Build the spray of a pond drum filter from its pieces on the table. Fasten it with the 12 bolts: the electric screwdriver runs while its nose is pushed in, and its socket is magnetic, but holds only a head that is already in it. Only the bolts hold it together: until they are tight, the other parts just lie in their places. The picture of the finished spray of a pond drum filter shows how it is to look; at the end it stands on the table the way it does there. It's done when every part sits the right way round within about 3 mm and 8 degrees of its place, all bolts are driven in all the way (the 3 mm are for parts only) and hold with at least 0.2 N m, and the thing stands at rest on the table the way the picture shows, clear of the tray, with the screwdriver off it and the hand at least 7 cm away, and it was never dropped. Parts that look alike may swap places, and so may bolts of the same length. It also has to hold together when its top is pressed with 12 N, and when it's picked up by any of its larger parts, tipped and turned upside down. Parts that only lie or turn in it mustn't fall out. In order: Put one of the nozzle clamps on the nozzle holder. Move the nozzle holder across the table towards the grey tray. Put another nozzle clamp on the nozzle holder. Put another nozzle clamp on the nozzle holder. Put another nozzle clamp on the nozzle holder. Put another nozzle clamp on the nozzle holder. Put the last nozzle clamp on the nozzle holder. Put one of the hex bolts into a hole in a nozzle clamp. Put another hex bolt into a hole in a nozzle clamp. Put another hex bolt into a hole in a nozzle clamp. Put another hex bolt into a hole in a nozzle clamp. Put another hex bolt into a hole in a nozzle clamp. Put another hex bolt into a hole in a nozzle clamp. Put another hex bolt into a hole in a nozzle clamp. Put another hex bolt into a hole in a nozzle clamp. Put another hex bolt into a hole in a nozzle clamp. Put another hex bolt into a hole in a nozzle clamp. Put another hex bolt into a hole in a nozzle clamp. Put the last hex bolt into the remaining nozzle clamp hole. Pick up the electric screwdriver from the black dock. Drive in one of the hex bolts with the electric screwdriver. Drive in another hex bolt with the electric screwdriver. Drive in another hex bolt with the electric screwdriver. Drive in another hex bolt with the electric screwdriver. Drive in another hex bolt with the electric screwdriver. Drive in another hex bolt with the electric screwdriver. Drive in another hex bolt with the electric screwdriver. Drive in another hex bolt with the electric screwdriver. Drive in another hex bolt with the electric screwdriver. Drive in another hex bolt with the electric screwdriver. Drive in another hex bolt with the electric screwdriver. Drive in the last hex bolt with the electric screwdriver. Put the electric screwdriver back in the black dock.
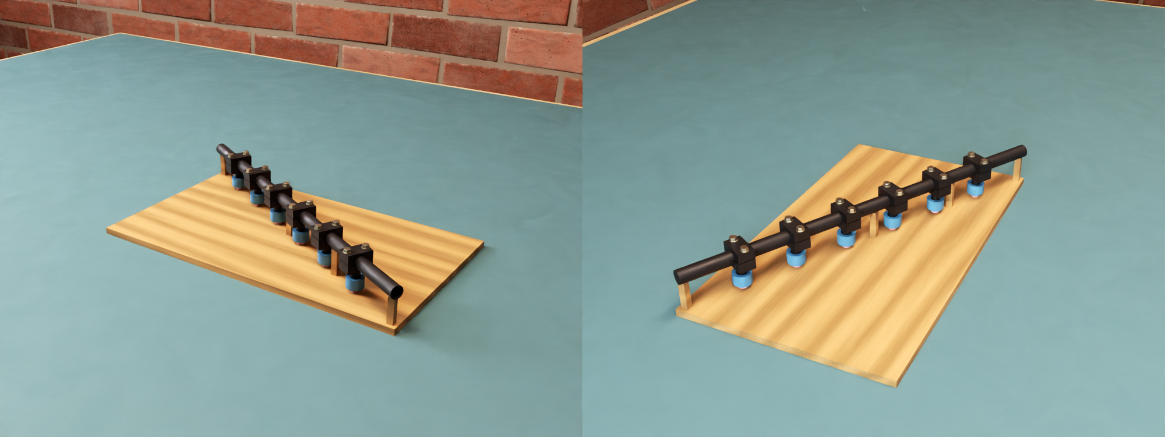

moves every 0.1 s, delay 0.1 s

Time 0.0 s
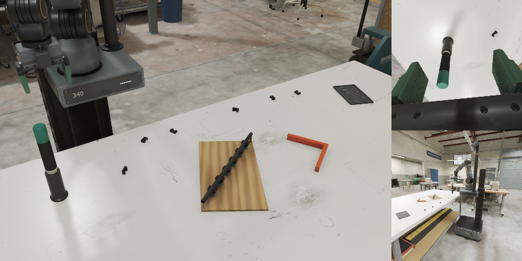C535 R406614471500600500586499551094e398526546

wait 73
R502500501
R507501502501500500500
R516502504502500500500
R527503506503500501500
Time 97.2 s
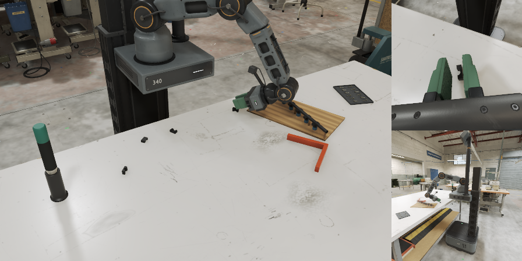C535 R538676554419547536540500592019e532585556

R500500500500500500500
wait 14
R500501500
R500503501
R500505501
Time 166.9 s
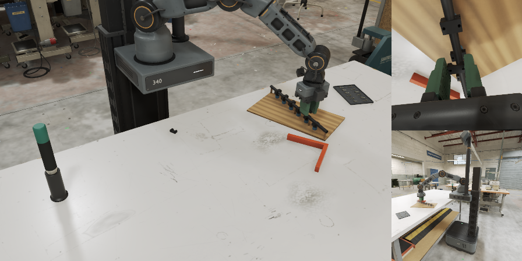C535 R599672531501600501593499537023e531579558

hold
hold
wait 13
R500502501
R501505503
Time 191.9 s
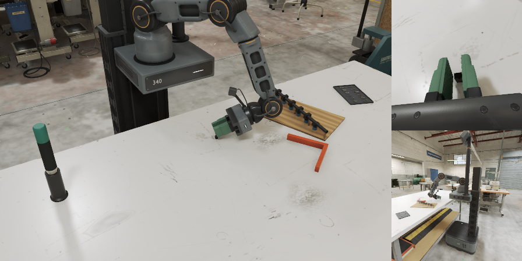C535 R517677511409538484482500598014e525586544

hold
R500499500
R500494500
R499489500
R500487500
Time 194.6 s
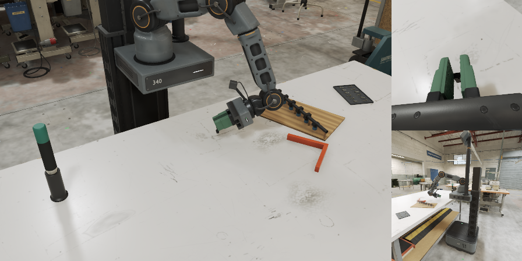C535 R518671511410540483481499598013e524579545

R541496503507498477500
R548497504508497472500
R551498504508497470500
R553499504508497470500
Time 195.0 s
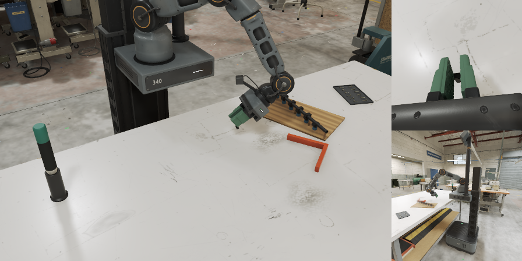C535 R534669512428568486478497597013e523571549

R553500505508497470500
R554501505508498470500
R555502505509498470500
R556504505509497470500
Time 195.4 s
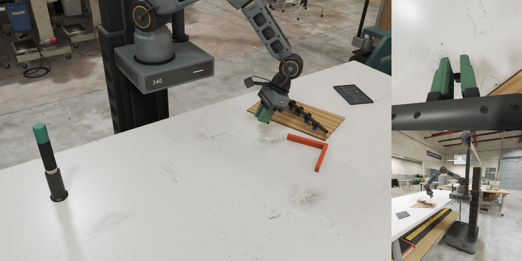C535 R558669514466594494472496596013e521565551

R556505504508497470500
R556505504508497471500
R552506503507498473500
R544508503506498477500
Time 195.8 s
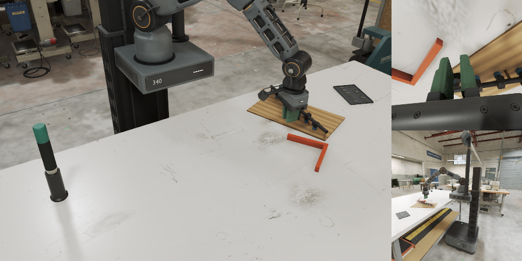C535 R583670517508599506466497594013e522568549

R532508502505498483500
R520507502503499489500
R510505501502500494500
R503503501
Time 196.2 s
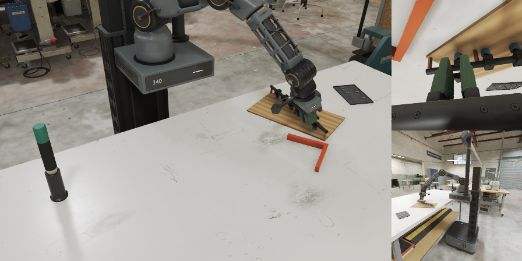C535 R597673518533593513464500593013e524575548

R500501500500500499500
hold
hold
hold
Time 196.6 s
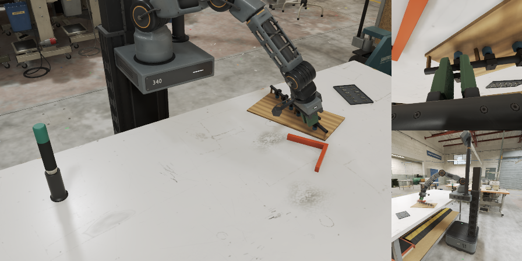C535 R598674518536592513464500593013e524575547

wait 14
R499502500
R497506500
R497507500
R499505499
R500503499
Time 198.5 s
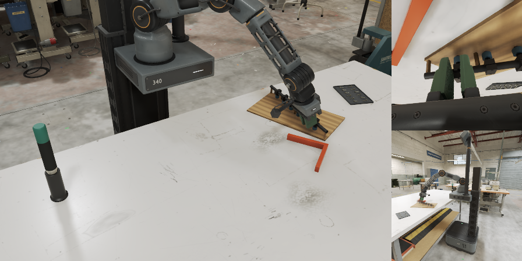C535 R597676518536592513464500593013e524576547

R500503500
hold
R499503501
hold
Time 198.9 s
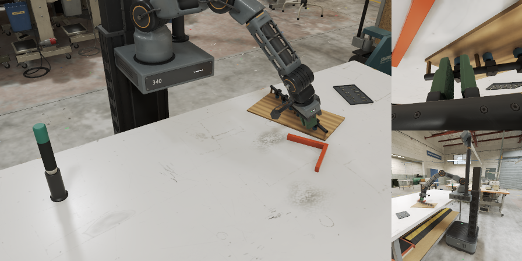C535 R598676518536592514464501593013e524577547

R499504500500500501515
R499504500500500501511
hold
hold
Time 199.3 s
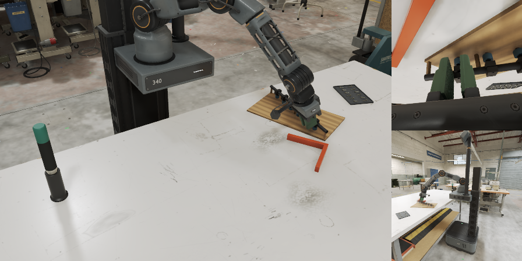C535 R597677518536592514464500593018e524577547

hold
R500495501
R501490500
R501488500
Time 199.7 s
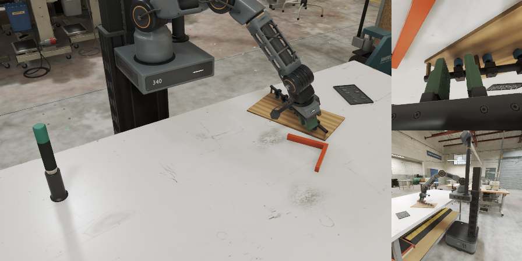C535 R597676518536592513464500593024e524577547

R501489500
R501493500
hold
hold
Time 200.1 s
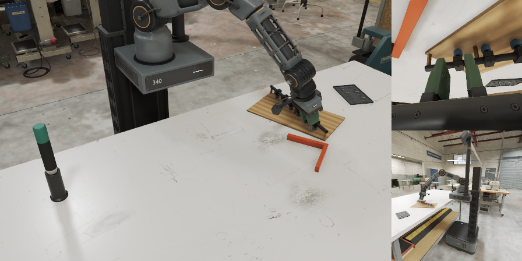C535 R598672518536592513464500593024e524574547

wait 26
R498499501501501501500
R492497503502503503500
R483495505503507505500
R472491509504512509500
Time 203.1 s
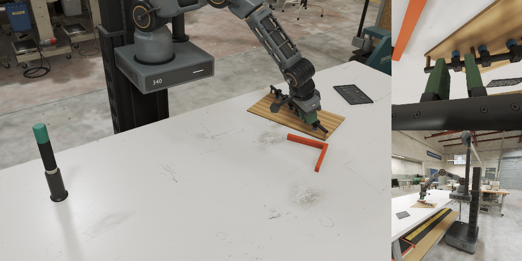C535 R595672519533593514467497594024e523573548

R463488513505517513500
R456486515505520515500
R452486516505522517500
R451485516503523518500
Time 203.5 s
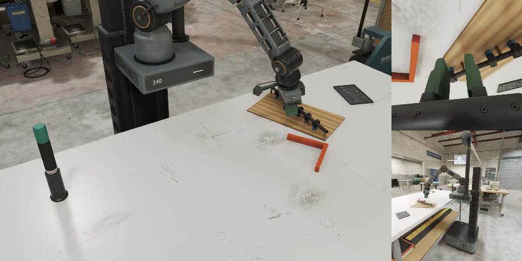C535 R578666524519597514495487599024e518561551

R451485516501523517500
R451485517500523517500
R453485516499522516500
R460487514497519514500
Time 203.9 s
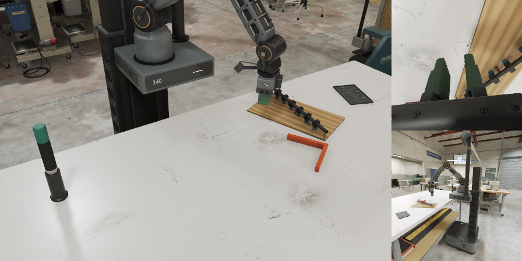C535 R557660531499599512533489594024e510549556

R468490511497516512500
R478494508498511508500
R487497505499506505500
R494499502
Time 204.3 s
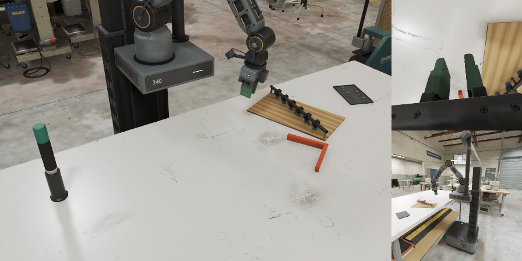C535 R545656536487599510552499585024e505543560

hold
hold
hold
hold
B499500498
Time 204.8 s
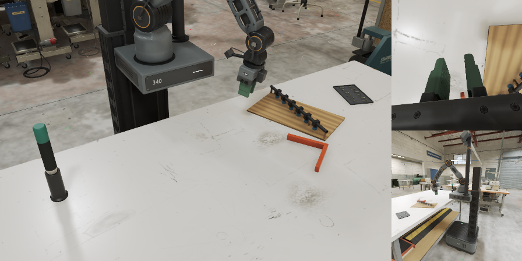C535 R544656536485598510553499585024e504542560

R499499498500501500500 B495500493
R497499495500502500500 B490500486
R494499493500502500500 B486500479
R493500492500503500500 B481500473
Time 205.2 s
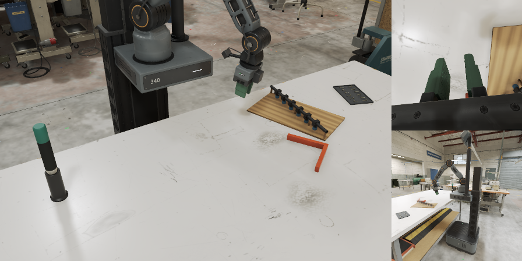C535 R540656535486598511557499582024e502542561

R492500491500503500500 B477501466
R491500492499503500500 B472501460
R492500492499503500500 B468501455
R493500494500503500500 B464502450
